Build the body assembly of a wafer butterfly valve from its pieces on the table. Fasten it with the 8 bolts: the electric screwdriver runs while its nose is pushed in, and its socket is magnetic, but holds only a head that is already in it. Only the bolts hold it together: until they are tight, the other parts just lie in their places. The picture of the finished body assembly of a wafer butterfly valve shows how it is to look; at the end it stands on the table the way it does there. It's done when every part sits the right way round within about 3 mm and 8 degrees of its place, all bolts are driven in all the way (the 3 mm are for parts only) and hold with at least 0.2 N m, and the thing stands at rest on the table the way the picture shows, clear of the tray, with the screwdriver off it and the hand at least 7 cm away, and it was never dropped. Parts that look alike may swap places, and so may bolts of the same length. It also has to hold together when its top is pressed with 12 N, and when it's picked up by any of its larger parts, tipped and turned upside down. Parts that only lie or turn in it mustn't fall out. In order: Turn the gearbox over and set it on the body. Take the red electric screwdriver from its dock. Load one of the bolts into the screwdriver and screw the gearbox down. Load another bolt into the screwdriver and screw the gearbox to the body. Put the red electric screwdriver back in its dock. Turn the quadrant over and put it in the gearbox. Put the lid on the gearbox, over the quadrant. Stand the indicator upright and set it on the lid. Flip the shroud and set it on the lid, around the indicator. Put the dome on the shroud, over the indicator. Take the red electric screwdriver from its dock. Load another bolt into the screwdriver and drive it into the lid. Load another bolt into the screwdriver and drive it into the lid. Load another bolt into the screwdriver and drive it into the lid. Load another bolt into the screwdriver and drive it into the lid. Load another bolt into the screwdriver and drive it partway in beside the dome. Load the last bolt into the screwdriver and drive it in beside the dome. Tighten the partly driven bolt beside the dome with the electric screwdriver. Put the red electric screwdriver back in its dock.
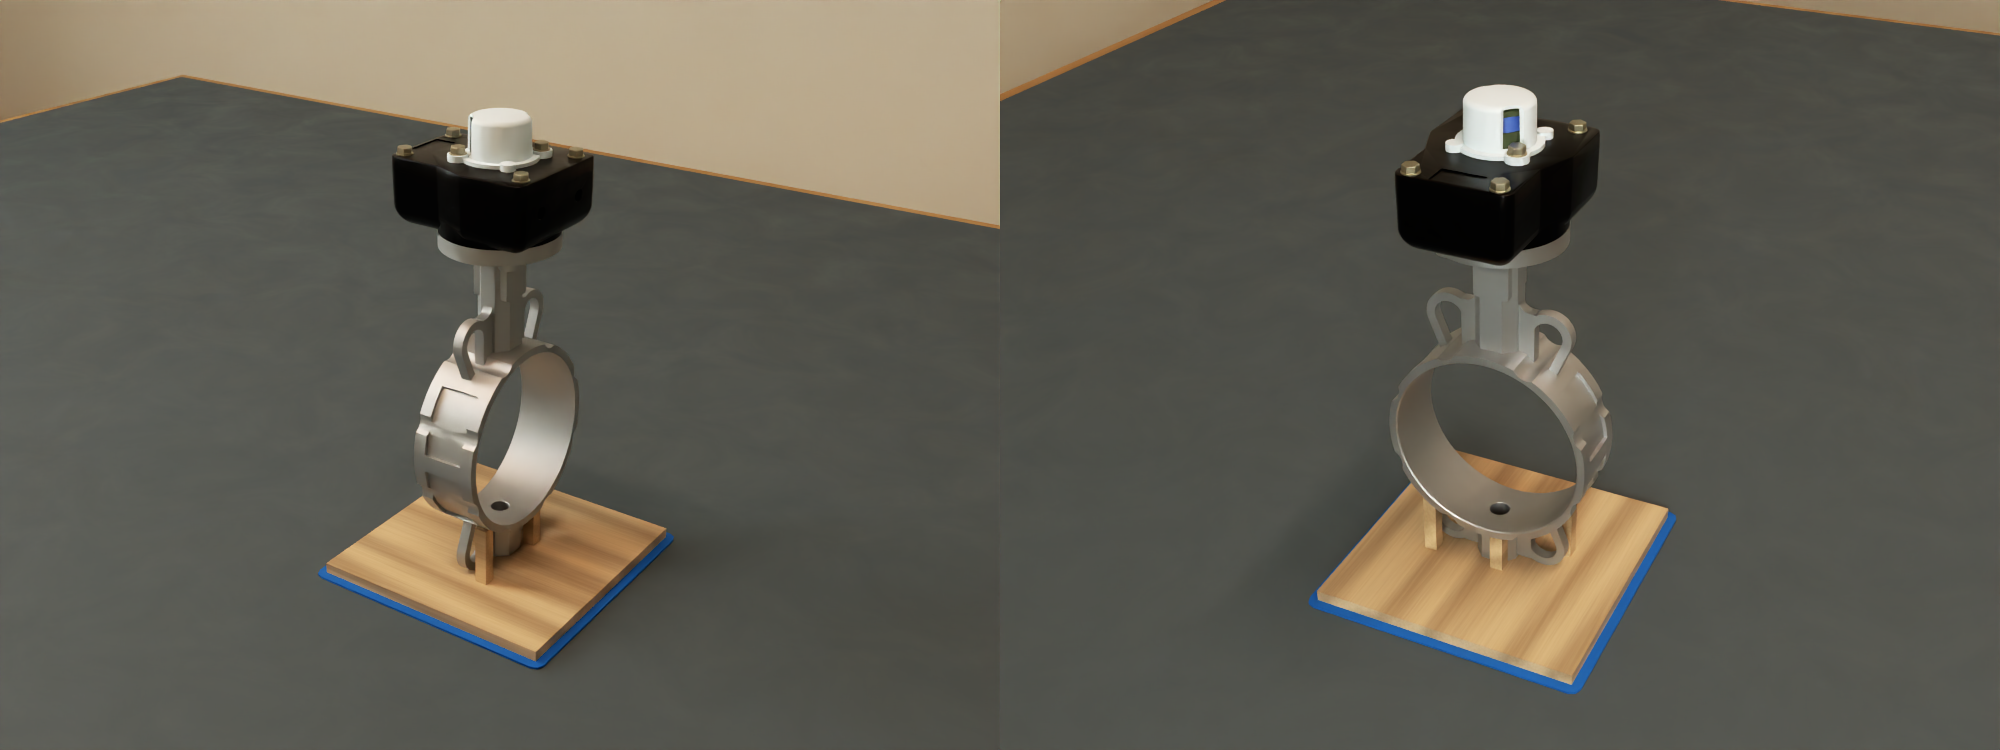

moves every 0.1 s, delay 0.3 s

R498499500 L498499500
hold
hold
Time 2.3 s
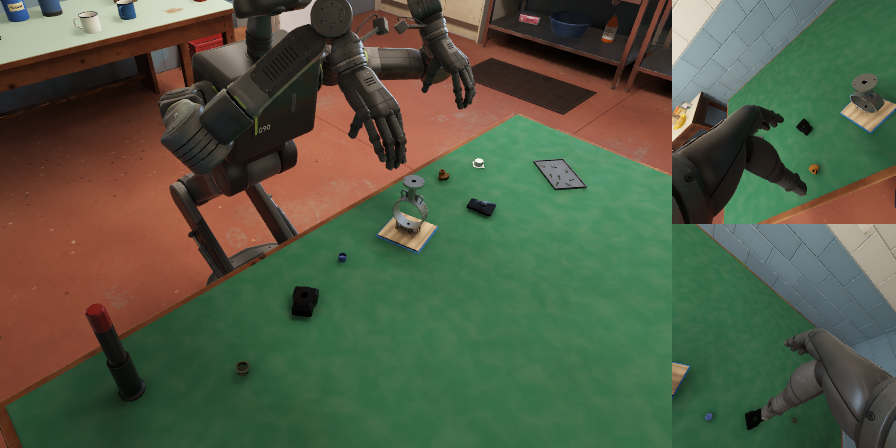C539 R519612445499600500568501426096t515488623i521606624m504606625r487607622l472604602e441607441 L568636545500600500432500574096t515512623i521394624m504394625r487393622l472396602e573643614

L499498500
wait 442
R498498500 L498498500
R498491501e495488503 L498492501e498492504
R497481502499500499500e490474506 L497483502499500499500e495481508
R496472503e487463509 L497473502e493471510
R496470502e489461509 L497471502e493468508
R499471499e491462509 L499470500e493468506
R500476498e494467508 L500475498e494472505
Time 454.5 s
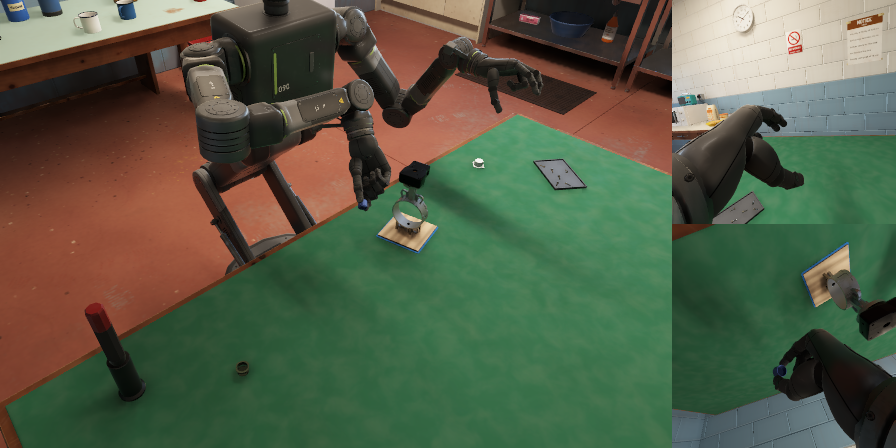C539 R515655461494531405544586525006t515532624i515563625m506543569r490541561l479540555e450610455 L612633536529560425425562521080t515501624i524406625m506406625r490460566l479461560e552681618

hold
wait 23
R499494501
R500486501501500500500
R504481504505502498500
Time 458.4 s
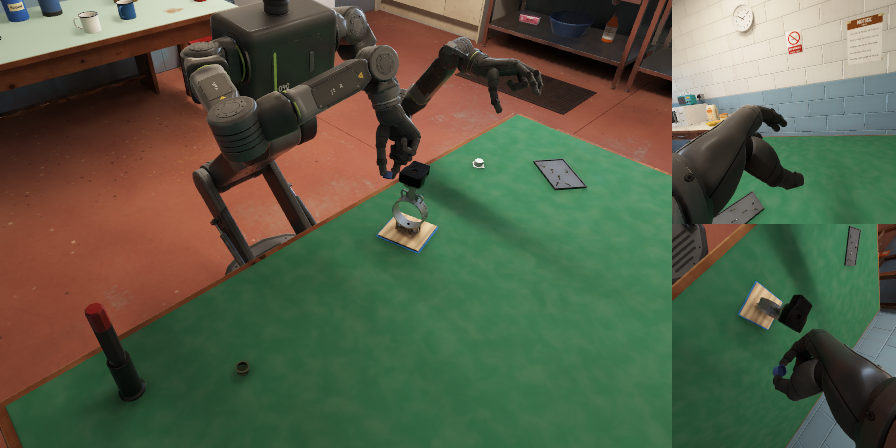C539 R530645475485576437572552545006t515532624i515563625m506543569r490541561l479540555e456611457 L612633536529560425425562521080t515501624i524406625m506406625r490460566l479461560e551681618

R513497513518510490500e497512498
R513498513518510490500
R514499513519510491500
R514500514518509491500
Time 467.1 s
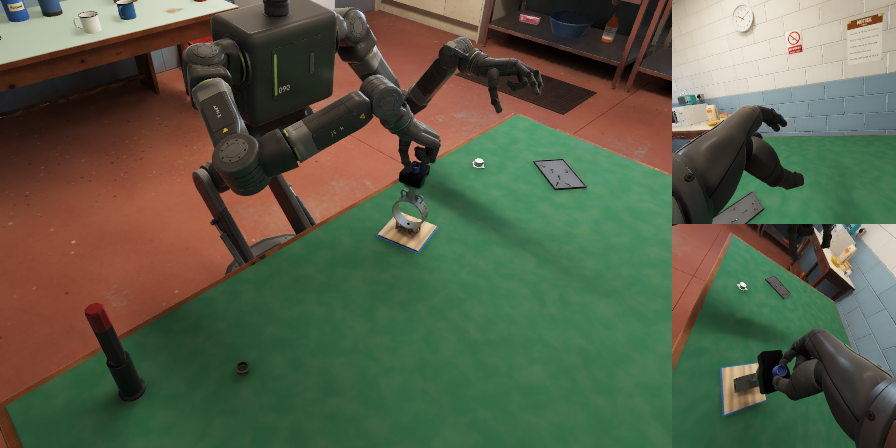C539 R547654493501600500594499533007t515531624i516563625m506543569r490541561l479540555e455631458 L612633536529560425425562521080t515501624i524406625m506406625r490460566l479461560e552682618

Rt500493500i499501500m500499503r500500502l500500502
R499495500t500497500m500500503r500500503l500499502
R499489500t500501500l500499502
R498481501t500503500
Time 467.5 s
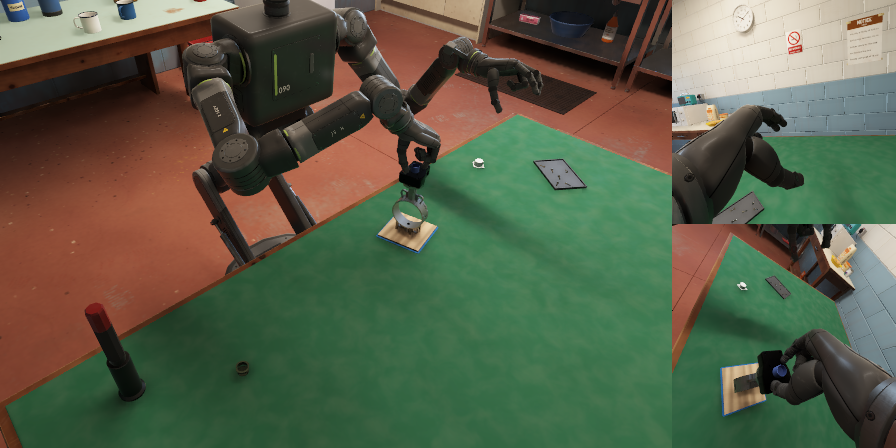C539 R547654493501600500594499533018t515524624i516571625m506543571r490541563l479540557e455631458 L612633536529560425425562521080t515501624i524406625m506406625r490460566l479461560e552682618

R498476501m500501501
R498475500501500500500
R499477500t500501500
R499484500
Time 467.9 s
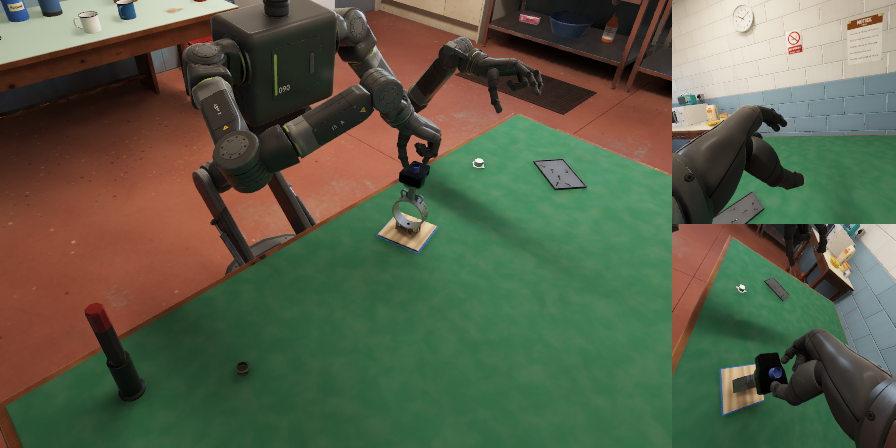C539 R547651493501600500594499533019t515522624i515570625m506543573r490541566l479539559e456629458 L612633536529560425425562521080t515501624i524406625m506406625r490460566l479461560e552682618

hold
R498498500
hold
hold
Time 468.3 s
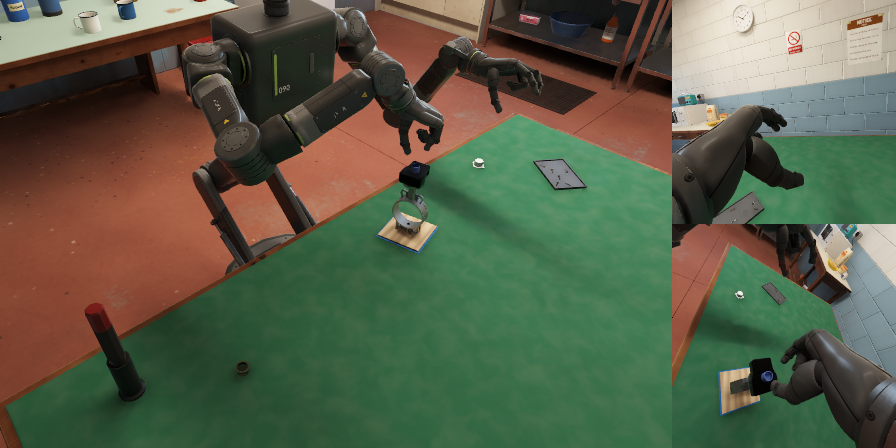C539 R547642493501600501594499533018t515524624i515570625m506543574r490541566l479539559e457625458 L612633536529560425425562521080t515501624i524406625m506406625r490460566l479461560e552682618

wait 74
B501501500
B506508500
B514520500
B523532500
B529538501
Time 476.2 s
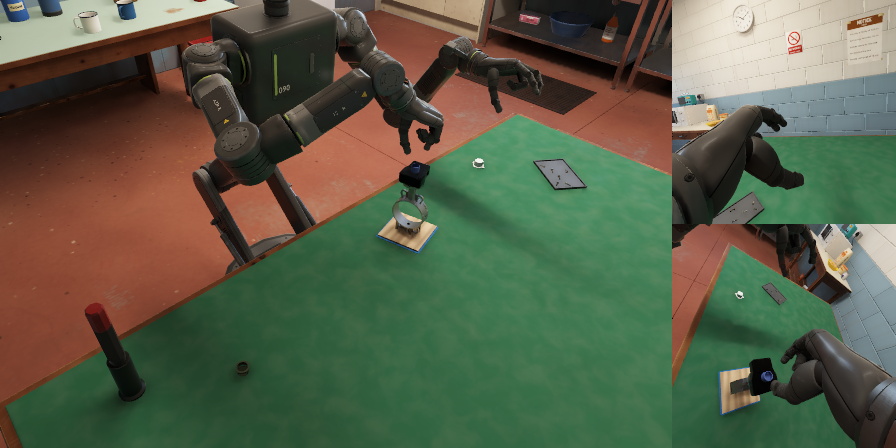C539 R547642493501600501594499533018t515524624i515570625m506543574r490541566l479539559e458625458 L612633536529560425425562521080t515501624i524406625m506406625r490460566l479461560e552682618

B529539501
B524532500
B515520500
hold
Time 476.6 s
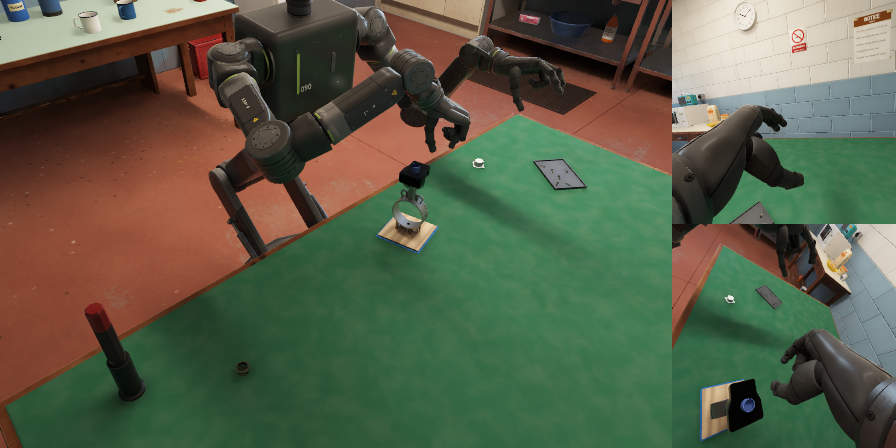C539 R561642495501600501594499533018t515524624i515570625m506543574r490541566l479539559e472625460 L626633538529560425425562521080t515501624i524406625m506406625r490460566l479461560e567682619

hold
hold
hold
hold
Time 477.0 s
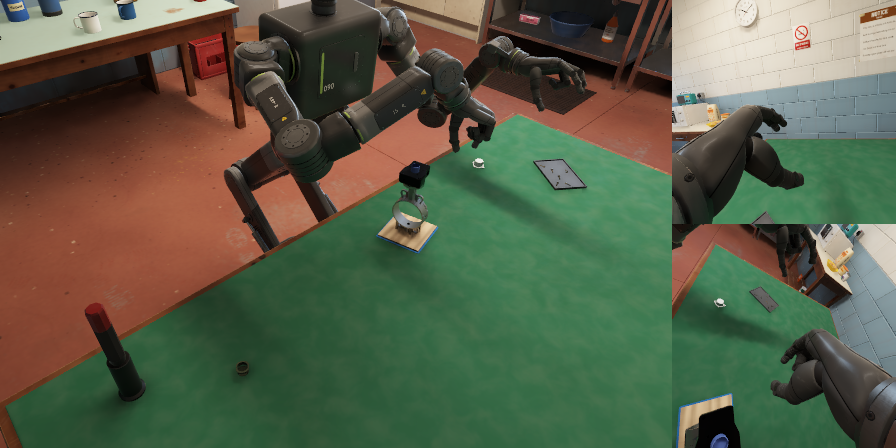C539 R574642496501600501594499533018t515524624i515570625m506543574r490541566l479539559e483625460 L639633539529560425425562521080t515501624i524406625m506406625r490460566l479461560e579682621

hold
hold
hold
hold
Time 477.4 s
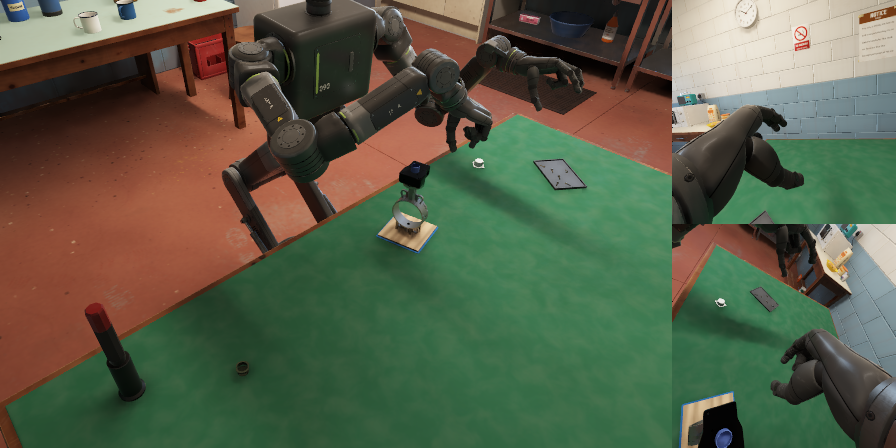C539 R573642496501600501594499533018t515524624i515570625m506543574r490541566l479539559e484625461 L638634539529560425424562521080t515501624i524406625m506406625r490460566l479461560e578682621

hold
hold
hold
hold
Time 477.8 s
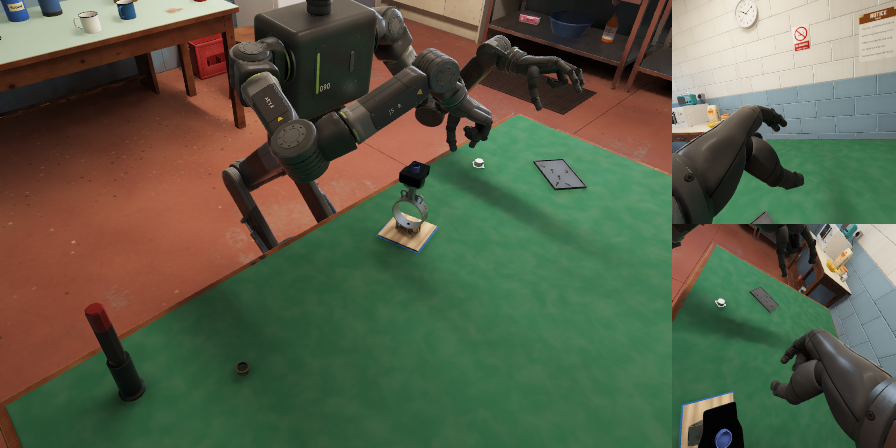C539 R573642496501600501594499533018t515524624i515570625m506543574r490541566l479539559e484625461 L638633539529560425425562521080t515501624i524406625m506406625r490460566l479461560e578682621

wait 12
R498494499t500498500i500501500
R496485498500501500500
R489484491499503500500t500499500
R477492480498507501500
